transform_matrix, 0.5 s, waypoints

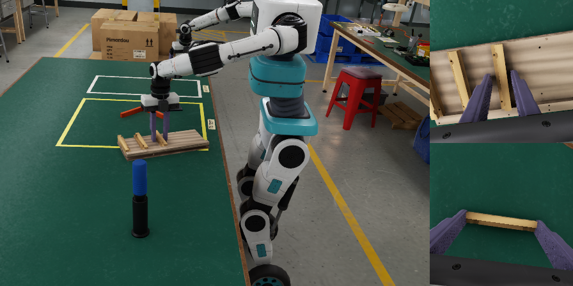R 446 -715 23, 11 -24 -96, -91 -42 0, 119. L 465 164 33, 1 -1 -100, -90 -43 0, 34. Base. Camera 314 1519 724, -4 -89 -46, -100 0 7
right matrix: 0.405 -0.907 0.114 0.446 -0.875 -0.420 -0.239 -0.715 0.265 -0.003 -0.964 0.023; gripper: 0.119
left matrix: 0.426 -0.905 0.007 0.465 -0.905 -0.426 -0.008 0.164 0.010 -0.003 -1.000 0.033; gripper: 0.034
base: 0.000 0.000 0.000

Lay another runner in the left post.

right matrix: 0.378 -0.920 0.098 0.445 -0.905 -0.390 -0.169 -0.657 0.194 -0.025 -0.981 0.065; gripper: 0.109
left matrix: 0.562 -0.827 -0.006 0.460 -0.824 -0.559 -0.096 0.145 0.076 0.059 -0.995 0.082; gripper: 0.039
